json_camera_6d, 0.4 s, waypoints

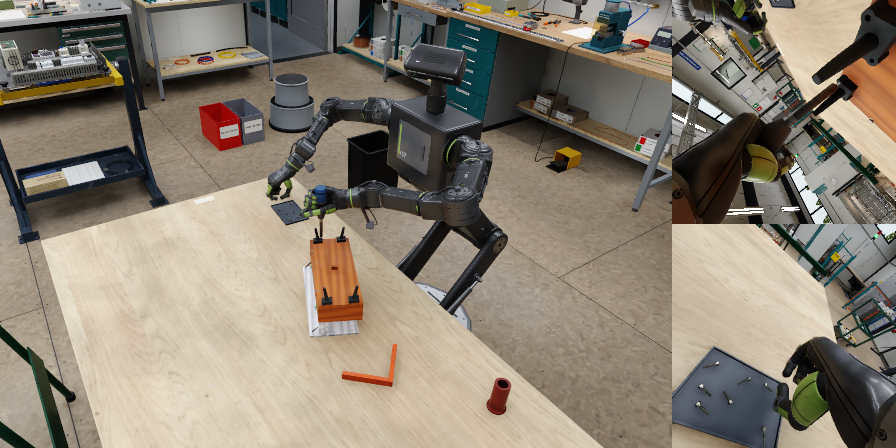R -220 -91 2013, -9 84 54, -91 16 -39, 1, tips 17 35 106, 18 59 107, 7 43 74, -10 40 66, -21 39 60. L -95 -31 1583, -83 40 -39, 53 34 -78, 0, tips 16 -43 124, 17 -53 123, 6 -42 79, -10 -38 76, -23 -36 73. Base. Camera 1103, 2 -83 -56
{"right": {"position": [-0.220, -0.091, 2.013], "rotation": [0.412, 0.522, -0.746, -0.907, 0.157, -0.391], "gripper": 0.001, "thumb": [0.017, 0.035, 0.106], "index": [0.018, 0.059, 0.107], "middle": [0.007, 0.043, 0.074], "ring": [-0.010, 0.040, 0.066], "little": [-0.021, 0.039, 0.060]}, "left": {"position": [-0.095, -0.031, 1.583], "rotation": [0.178, 0.852, 0.493, 0.527, 0.340, -0.779], "gripper": 0.000, "thumb": [0.016, -0.043, 0.124], "index": [0.017, -0.053, 0.123], "middle": [0.006, -0.042, 0.079], "ring": [-0.010, -0.038, 0.076], "little": [-0.023, -0.036, 0.073]}, "base": [0.000, 0.000, 0.000]}

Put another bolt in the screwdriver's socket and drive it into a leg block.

{"right": {"position": [-0.220, -0.091, 2.013], "rotation": [0.412, 0.522, -0.746, -0.907, 0.157, -0.391], "gripper": 0.001, "thumb": [0.017, 0.035, 0.106], "index": [0.018, 0.058, 0.107], "middle": [0.006, 0.043, 0.074], "ring": [-0.010, 0.040, 0.065], "little": [-0.021, 0.039, 0.059]}, "left": {"position": [-0.094, -0.028, 1.585], "rotation": [0.176, 0.852, 0.493, 0.528, 0.341, -0.778], "gripper": 0.000, "thumb": [0.017, -0.056, 0.119], "index": [0.019, -0.041, 0.118], "middle": [0.006, -0.043, 0.074], "ring": [-0.010, -0.041, 0.066], "little": [-0.021, -0.039, 0.060]}, "base": [0.000, 0.000, 0.000]}
